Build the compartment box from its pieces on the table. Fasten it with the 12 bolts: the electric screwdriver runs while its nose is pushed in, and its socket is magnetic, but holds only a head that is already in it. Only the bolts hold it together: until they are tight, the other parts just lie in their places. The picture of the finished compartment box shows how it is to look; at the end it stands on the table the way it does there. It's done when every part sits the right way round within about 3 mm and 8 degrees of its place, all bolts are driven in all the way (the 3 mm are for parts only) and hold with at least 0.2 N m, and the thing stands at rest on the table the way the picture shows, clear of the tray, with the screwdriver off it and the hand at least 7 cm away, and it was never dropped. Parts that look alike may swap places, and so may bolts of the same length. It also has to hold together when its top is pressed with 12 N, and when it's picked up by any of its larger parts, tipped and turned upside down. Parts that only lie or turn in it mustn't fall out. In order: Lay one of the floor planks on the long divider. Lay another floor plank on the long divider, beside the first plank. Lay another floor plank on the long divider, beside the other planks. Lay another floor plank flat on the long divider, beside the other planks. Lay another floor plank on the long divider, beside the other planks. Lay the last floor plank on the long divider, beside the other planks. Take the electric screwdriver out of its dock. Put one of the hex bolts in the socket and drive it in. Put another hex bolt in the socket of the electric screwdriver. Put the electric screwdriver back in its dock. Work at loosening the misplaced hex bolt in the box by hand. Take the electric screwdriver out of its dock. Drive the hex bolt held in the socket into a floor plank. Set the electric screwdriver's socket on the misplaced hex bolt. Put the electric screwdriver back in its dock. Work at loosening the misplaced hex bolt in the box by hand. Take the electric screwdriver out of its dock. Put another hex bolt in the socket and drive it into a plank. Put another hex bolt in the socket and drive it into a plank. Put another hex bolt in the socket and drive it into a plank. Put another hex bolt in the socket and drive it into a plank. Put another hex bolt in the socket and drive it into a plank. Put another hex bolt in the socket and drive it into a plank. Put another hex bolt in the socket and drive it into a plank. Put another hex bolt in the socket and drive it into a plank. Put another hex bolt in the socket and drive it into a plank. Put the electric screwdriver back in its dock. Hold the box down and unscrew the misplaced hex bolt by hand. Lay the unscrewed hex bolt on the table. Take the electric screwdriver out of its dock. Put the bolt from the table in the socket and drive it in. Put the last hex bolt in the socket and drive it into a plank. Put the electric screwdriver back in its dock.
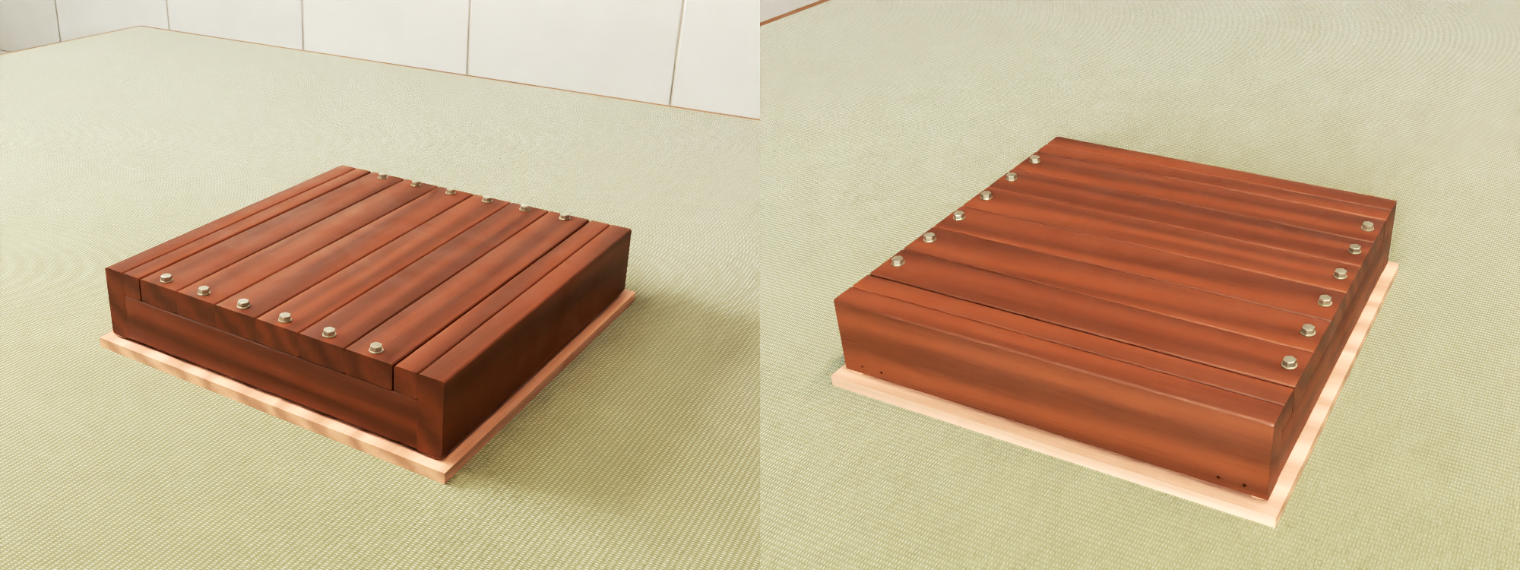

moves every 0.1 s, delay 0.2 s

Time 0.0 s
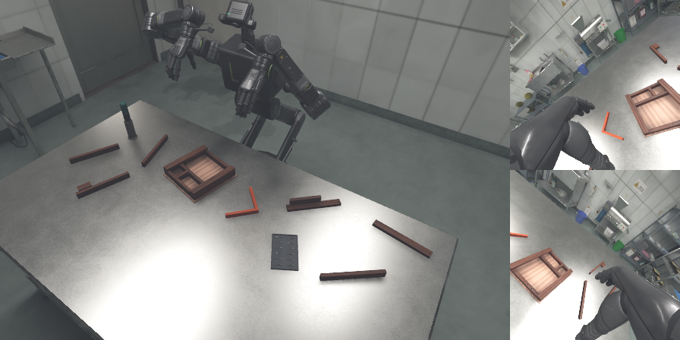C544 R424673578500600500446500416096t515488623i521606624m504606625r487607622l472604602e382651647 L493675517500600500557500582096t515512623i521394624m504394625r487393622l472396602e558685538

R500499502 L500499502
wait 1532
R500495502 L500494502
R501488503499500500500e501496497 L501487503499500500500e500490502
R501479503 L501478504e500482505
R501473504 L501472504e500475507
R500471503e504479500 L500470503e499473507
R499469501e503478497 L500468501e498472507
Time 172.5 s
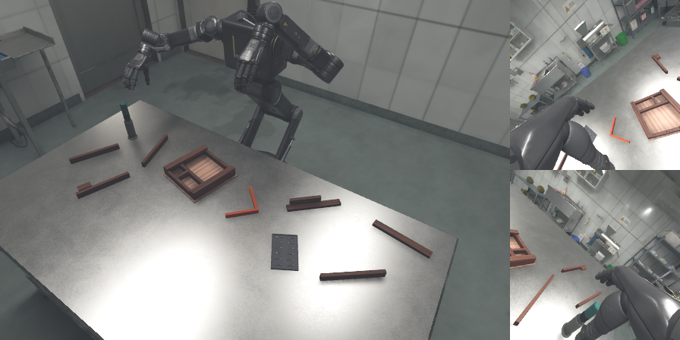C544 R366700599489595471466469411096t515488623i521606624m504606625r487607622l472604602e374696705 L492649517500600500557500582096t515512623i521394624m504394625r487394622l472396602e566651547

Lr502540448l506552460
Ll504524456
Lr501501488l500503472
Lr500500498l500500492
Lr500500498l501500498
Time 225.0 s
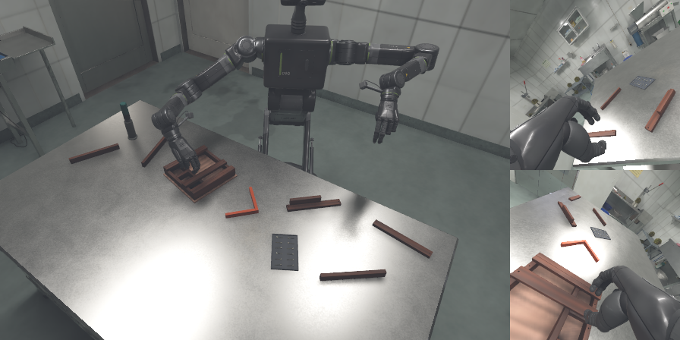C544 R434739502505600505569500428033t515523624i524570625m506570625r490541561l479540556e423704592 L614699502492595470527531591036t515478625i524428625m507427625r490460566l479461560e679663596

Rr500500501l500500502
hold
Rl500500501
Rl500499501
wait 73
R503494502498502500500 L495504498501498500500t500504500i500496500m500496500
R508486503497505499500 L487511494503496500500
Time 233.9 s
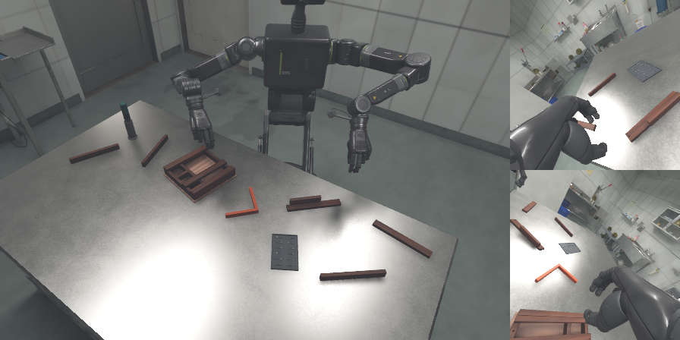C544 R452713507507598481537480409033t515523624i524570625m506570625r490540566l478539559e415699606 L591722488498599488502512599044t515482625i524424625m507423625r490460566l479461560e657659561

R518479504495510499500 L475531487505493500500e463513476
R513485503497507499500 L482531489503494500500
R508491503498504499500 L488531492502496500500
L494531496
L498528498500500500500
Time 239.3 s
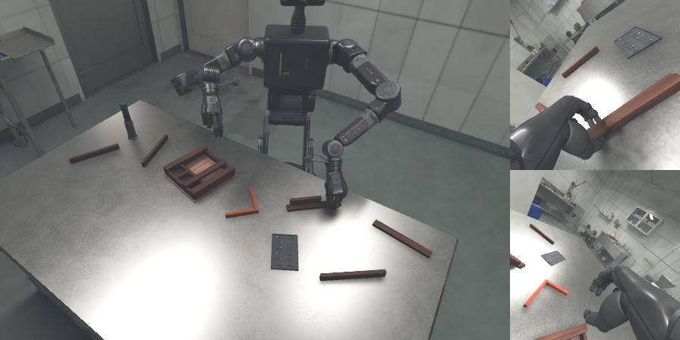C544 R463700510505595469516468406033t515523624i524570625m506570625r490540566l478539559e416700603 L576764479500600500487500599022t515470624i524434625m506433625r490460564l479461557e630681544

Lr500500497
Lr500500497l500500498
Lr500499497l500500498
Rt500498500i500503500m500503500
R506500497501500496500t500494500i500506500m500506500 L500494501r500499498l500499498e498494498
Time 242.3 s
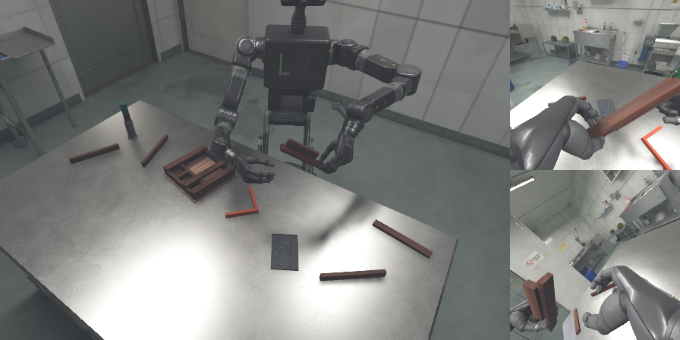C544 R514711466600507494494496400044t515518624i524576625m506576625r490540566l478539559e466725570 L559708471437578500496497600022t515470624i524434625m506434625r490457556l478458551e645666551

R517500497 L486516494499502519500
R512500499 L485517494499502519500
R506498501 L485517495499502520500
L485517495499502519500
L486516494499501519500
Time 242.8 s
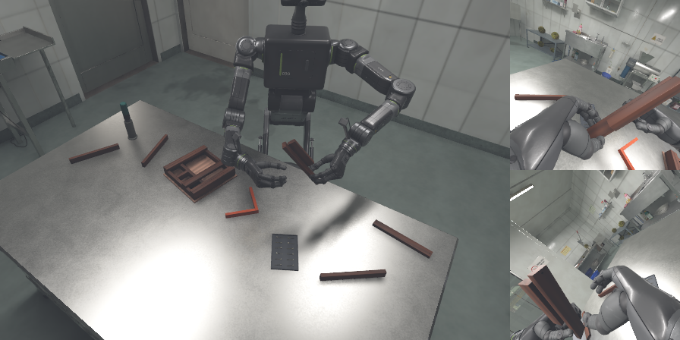C544 R524711463600500494494498400044t515518624i524576625m506576625r490540566l478539559e475726568 L551716468415552502501498600022t515470624i524434625m506434625r490457556l478458551e644681551

L486516493499501519500
L485517494499502519500t502471489
R499499501500500499500 L485516495499502519500
L486514496499501517500
L488512496499501514500
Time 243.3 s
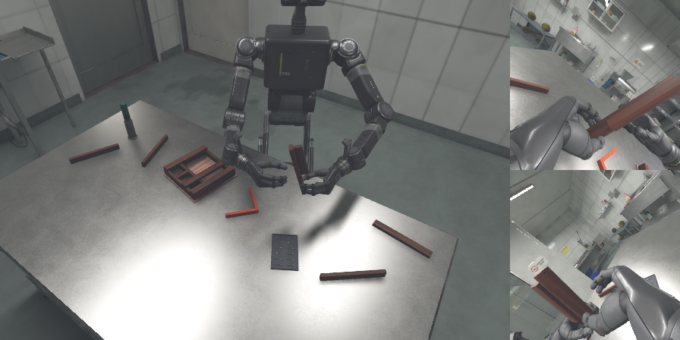C544 R524711463600500493493498400044t515518624i524576625m506576625r490540566l478539559e475726568 L543724464402521505505500600022t515470624i524434625m506434625r490457556l478458551e631709554

L491507498499501510500t504471489
L493504499499500507500
L496501501499500504500
hold
hold
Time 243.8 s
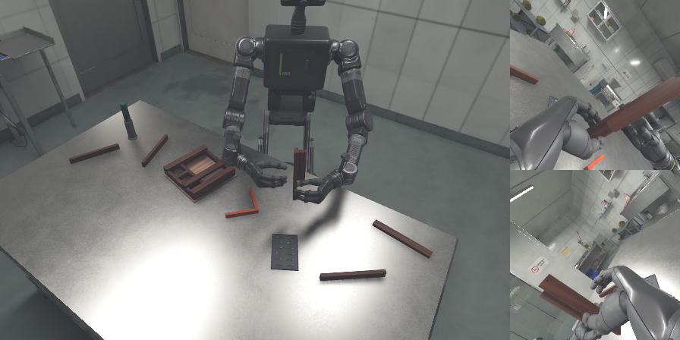C544 R523711463600499493493498400044t515518624i524576625m506576625r490540566l478539559e475726568 L538729462400502506506502600022t514471624i524434625m506434625r490457556l478458551e613721557

L500499501
hold
L500498501
hold
hold
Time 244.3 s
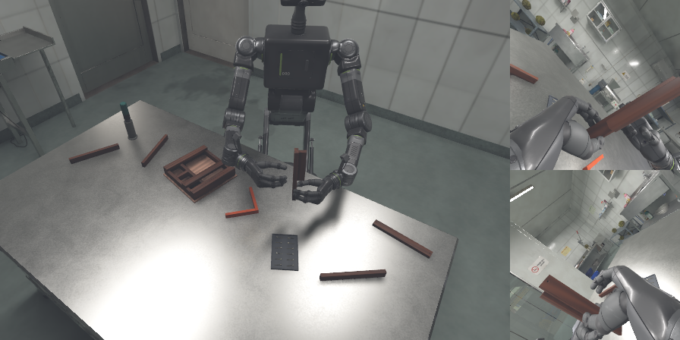C544 R524711463600499493493498400044t515518624i524576625m506576625r490540566l478539559e475726568 L538729462400501506506502600022t514471624i524434625m506434625r490457556l478458551e612722557

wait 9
Lt505471489
hold
R503498501
R507498501499500499500
R512498500498500497500
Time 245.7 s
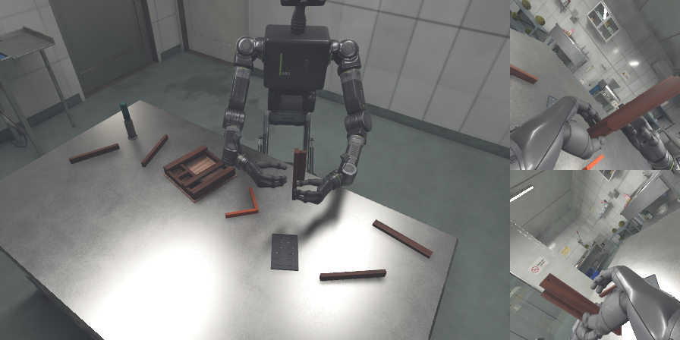C544 R524711463600499493493498400044t515518624i524576625m506576625r490540566l478539559e475726568 L538729462400501506506502600022t515471624i524434625m506434625r490457556l478458551e612722557

R514499500498500497500
R515498500498500497500
R513498500
R511498500
R507498500
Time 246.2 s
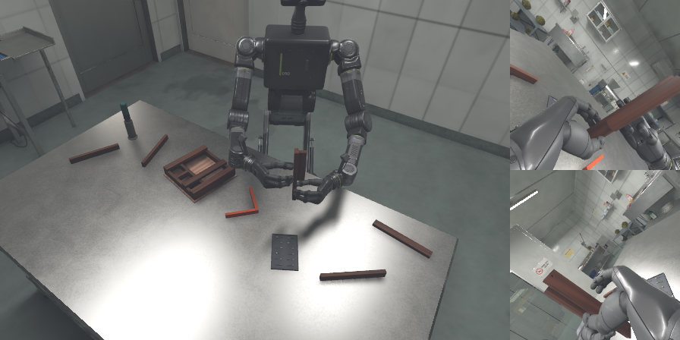C544 R530710463600495494493495400044t515518624i524576625m506576625r490540566l478539559e479726567 L538729462400501506506502600022t515471624i524434625m506434625r490457556l478458551e612722557

R504499501
R502499501
hold
hold
hold
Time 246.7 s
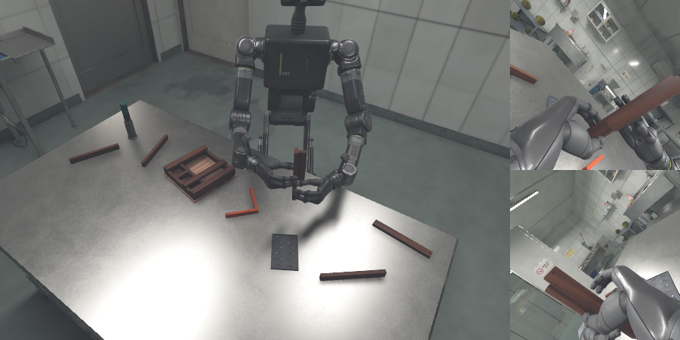C544 R533710463600495494493495400044t515518624i524576625m506576625r490540566l478539559e482726567 L538729462400501506506502600022t515471624i524434625m506434625r490457556l478458551e612722557

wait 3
Lt503471489
hold
hold
Lm499514495
hold
hold
Li498516494
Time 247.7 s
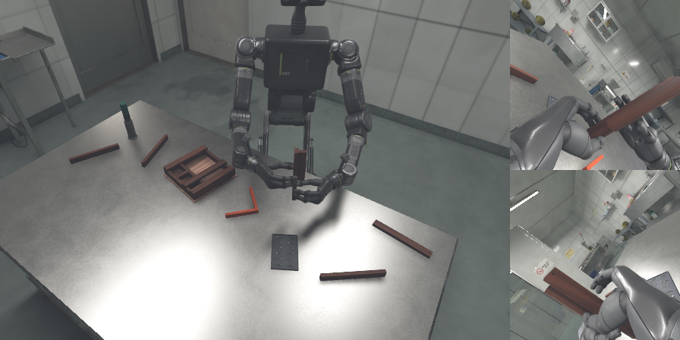C544 R533710463600495494493495400044t515518624i524576625m506576625r490540566l478539559e482726567 L538729462400501506506502600022t514471624i524434625m506434625r490457556l478458551e612722557

hold
hold
Lt504470488
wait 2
R501499502
Rt500506500i500497500m500496500
Rt500507500i500496500m500495500
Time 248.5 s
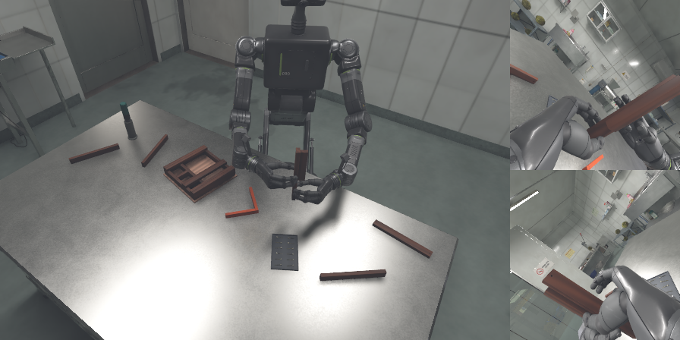C544 R533710462600495494493495400044t515518624i524576625m506576625r490540566l478539559e482726567 L538729462400501506506502600022t514471624i524435625m506434625r490457556l478458551e612722557

R500498501i500496500m500495500 Lt505470488
Rt500505500i500496500m500495500
Rt500504500m500495500
Rt500504500i500496500m500495500
Rt500500499m500495500
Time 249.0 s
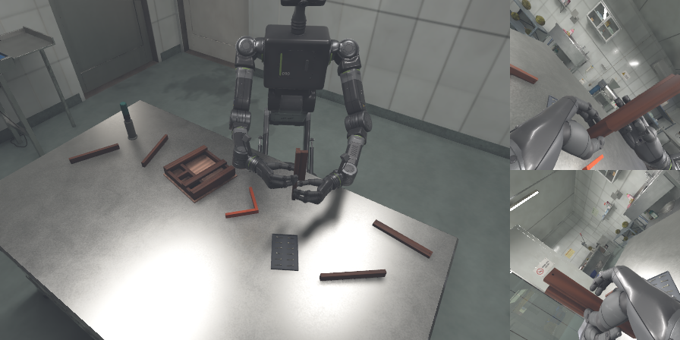C544 R533710463600495494493495400033t515524624i524572625m506571625r490540566l478539559e482727567 L538729462400501506506502600022t514471624i524435625m506434625r490457556l478458551e612722557

Rt500499500i500497501m500499500
Ri500497501m500501500
Ri500495500
Ri500493500
Rt501506499i500497499m500497499
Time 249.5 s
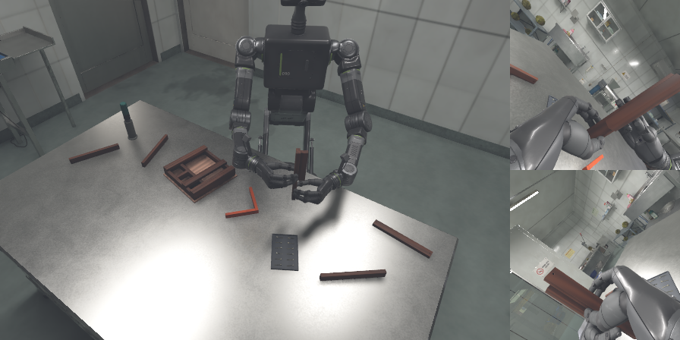C544 R533710463600495494493495400027t515525625i524567626m506567626r490540566l478539559e482727567 L538729462400501506506502600022t515471624i524435625m506434625r490457556l478458551e612722557

Rt502519495i499493497m499491497r500500498l501501498
Rt503530490i498488495m499487495r500500497 Lm500514494
Rt503532488i497484494m499487494l501501497
Rm500486494r500500497
Ri498483494r500500497l500500498 Lt503470488
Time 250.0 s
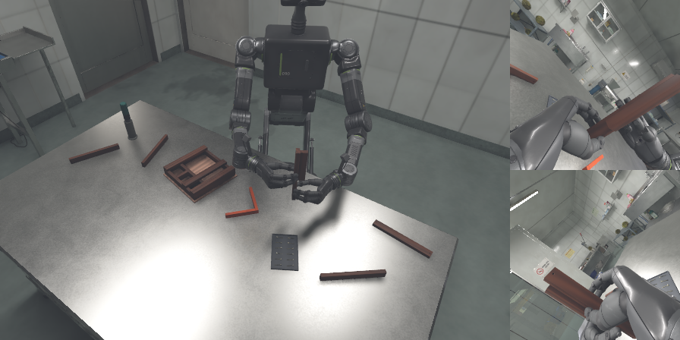C544 R533710463600495494493495400023t515527624i524565625m506565625r490540564l479539558e482727567 L538729462400501506506502600022t515471624i524435625m506434625r490457556l478458551e612722557

Rr500500497l500500498
Rr500500497l500500498
Rl500501498
Rr500501497l500501498
Rl500501498
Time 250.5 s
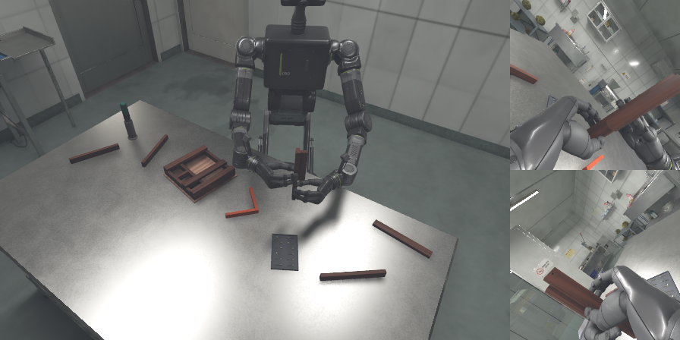C544 R533710463600495494493496400022t515528624i524564625m507564625r491540560l479540555e482727567 L538729462400501506506502600022t515471624i524435625m507434625r490457556l478458551e612722557

Rl500501498
Rr499501499
hold
Rr499501499
Rr500502499
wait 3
Lt504471489
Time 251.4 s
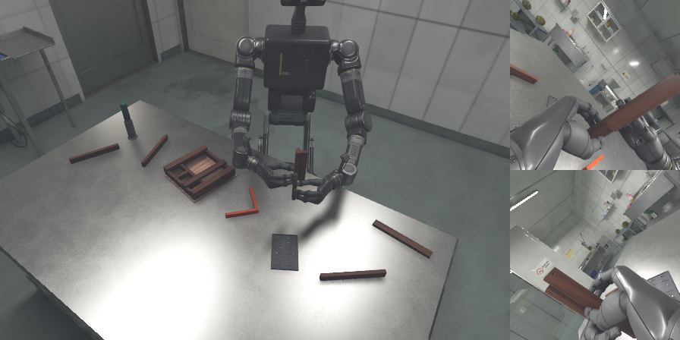C544 R533710463600495494493496400022t515528624i524564625m507564625r490543556l478542551e482727567 L538729462400501506506502600022t515471624i524434625m507434625r490457556l478458551e612722557

hold
Lt503475491i498514496m499512495
Lt501489497i499506498m499505498
Lt500501500i500499500m500499500
Ri497484495 Lt500501500i500499500
Lt500501500i500499500m500499500
Lt500502500i500498500m500498500
Lt500504500i500496500m500496500r500500501
Lt500510500i500490500m500490500r500501502l500502504
Lt500512500i500488500m500488500r500502506l500501503
Li499493500m500493500r500501504l501502506
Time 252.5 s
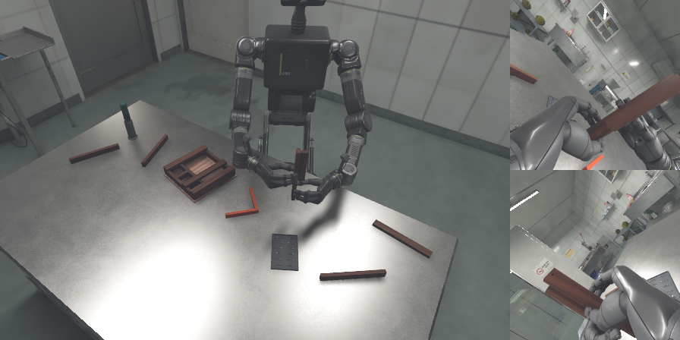C544 R533710463600495494493496400022t515528624i524564626m507564625r490543556l478542551e482727567 L538729462400501506506502600032t515476624i524429625m507429625r490457556l478458551e612722557

Lr501503504l501501504
Lm499500500r500502503l501501504
L501499501r500501503
Rt504530488 L507499501
L515498500r500499502
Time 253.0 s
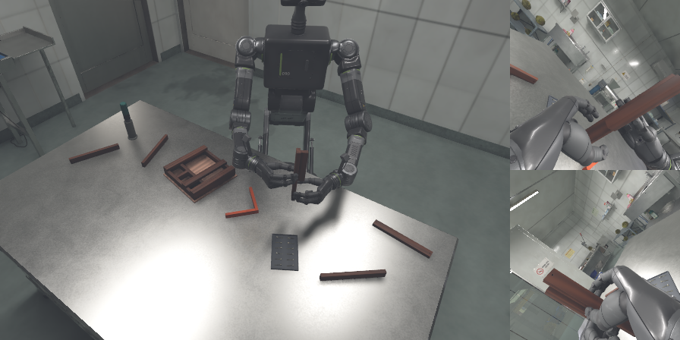C544 R533710463600495494493495400022t514528624i523564626m507564625r490543556l478542551e482727567 L538729462400501506506502600052t515486624i523420625m507420625r490461563l479461558e612722557

R499499502 L524497501499500498500i500499500
R497499502 L529495503499500496500e526495502
R492499504499500502500 L531492507497500492500
R487499507497500504500 L531489510496499489500
R480501512495499506500 L530486514495499486500
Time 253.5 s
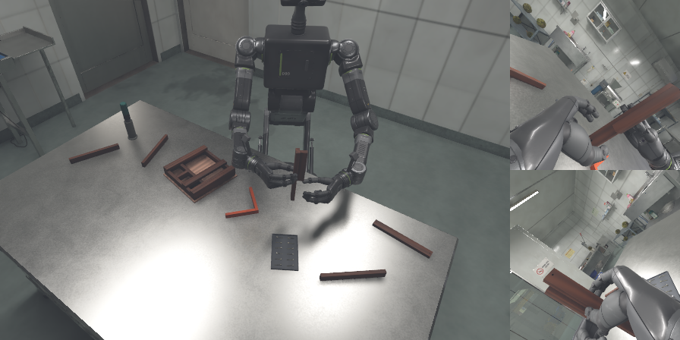C544 R532711463600495494493495400022t515528624i524564626m507565625r490543556l478542551e481727567 L548728463400505506506503600052t515487624i523420625m506420625r490460566l479461559e619721558

R475502517493499509500 L529485517494499483500
R470503521492498512500e469503513 L528483519493499481500
R467504524490498515500 L527484519493499481500
R463504524489498516500 L528484520494499481500
R463506524489497516500 L528485520494500481500e538460510
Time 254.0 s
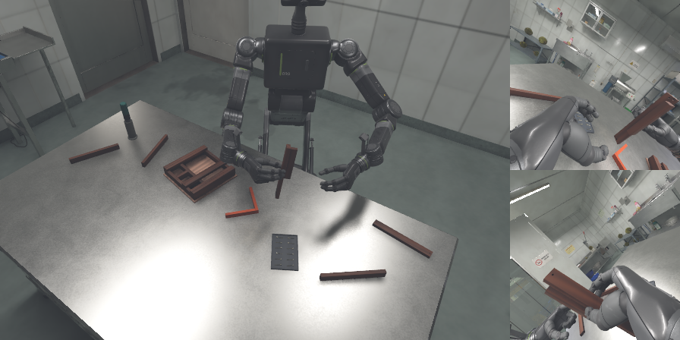C544 R522712469600508495496486401022t515528624i524564626m507565625r490543556l478542551e472729572 L562723469405530503506510599052t515487624i523419625m506420625r490460566l479461559e642712563

R463505524490497516500 L527485519494500482500
R463505525489497516500 L526486518494499482500
R463505526489497516500 L526485518493499481500
R464506526489497516500 L526483519493500481500
R465507526489498516500 L526483519494500481500
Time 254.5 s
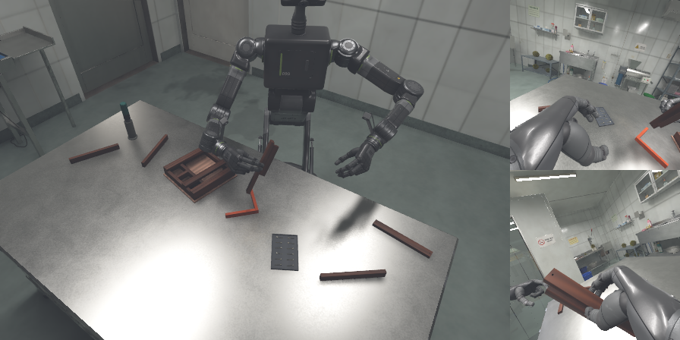C544 R501717482592538494508465407022t515528624i524564626m507565625r490543556l478542551e456730581 L579716479422562495509520598052t515487624i523419625m506420625r490460566l479461559e661693570

R466507526489498516500 L526484518494499481500
R465506526490497516500t505530488 L526486518494499481500
R465505526490497517500 L526486518494499481500
R465506526489497517500 L526485519493499481500
R465507526489497516500 L526485519493499481500
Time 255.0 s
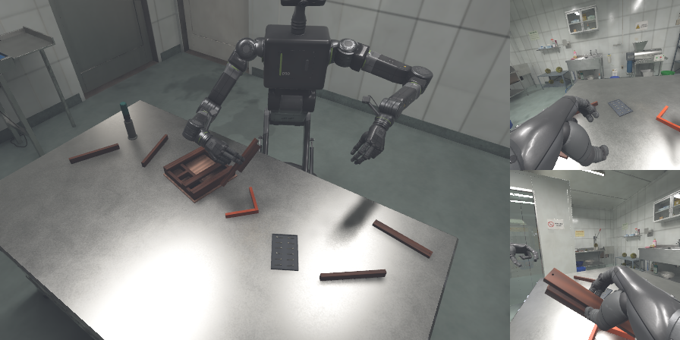C544 R482721495578561488524452415022t515528624i524564626m507564625r490543556l478542551e444729592 L593709488447584486515526595052t515487624i523419625m506420625r490460566l479461559e671681579

R466507526490497516500t503530488 L526486519494500481500
R466506525490498516500 L526487518494500481500
R467506525490498516500 L523489516495499483500
R466507526489497516500 L520490514495499486500
R465508526489497516500e487493529 L515492511496499489500
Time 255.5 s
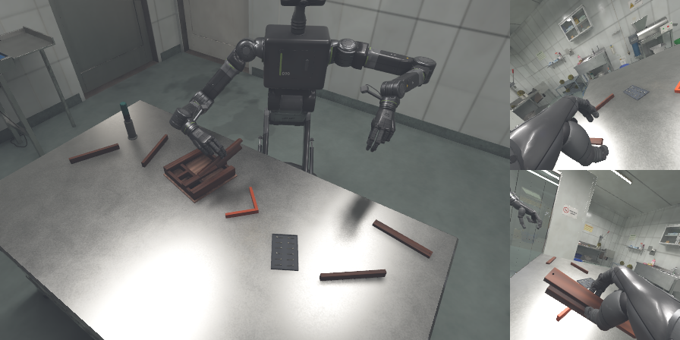C544 R463726507558578477542447427022t515528624i523565626m507565625r490543556l478542551e434727606 L608703497478594475524531592052t515487624i523419625m506420625r490460566l479461559e677675589

R466509525490498516500 L510494508498500492500
R470511523491498514500 L505496505
R475514520493498512500 L502498502500500498500
R482517515495498509500
R488519509496499507500 L500500499500500500500
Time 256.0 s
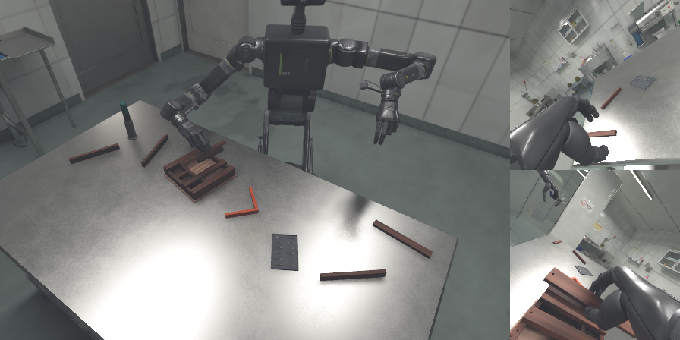C544 R445731519537585463559448439022t515528624i523565626m507565625r490543556l478542551e429725620 L614699502492595470527531591052t515487624i523419625m506420625r490460566l479461559e679672595

R493520504
R497518501 L500500500
R500514500
R500509500
R500504500
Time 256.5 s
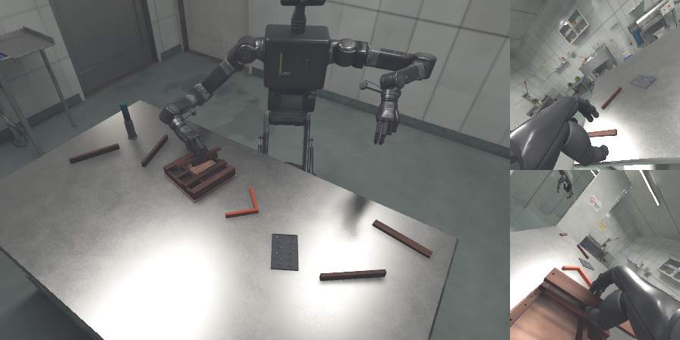C544 R440741522531586459564450442022t515528624i523565626m507565625r490543556l478542551e431727625 L614699501493595470527531591052t515487624i523419625m506420625r490460566l479461559e679672595

R500501500
hold
hold
hold
hold
Rt503530489
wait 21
Rt502530488
hold
